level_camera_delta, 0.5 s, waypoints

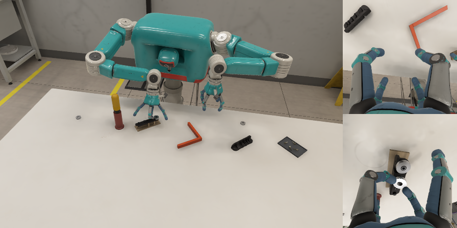R -91 838 972, -9 95 -31, -6 -31 -95, 22, tips 0 -19 111, 82 0 118, 0 16 111, -82 0 118. L 206 723 942, 0 100 1, -72 0 -70, 86, tips 0 50 123, 50 0 123, 0 -49 123, -50 0 123. Base. Camera 1649, 1 64 77, 100 -2 0

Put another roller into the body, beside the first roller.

R500505501501502504486t500503498i500500500m500495498r500500500 L500500499500499501501t500500500i500500500m500500500r499500500 B500500500
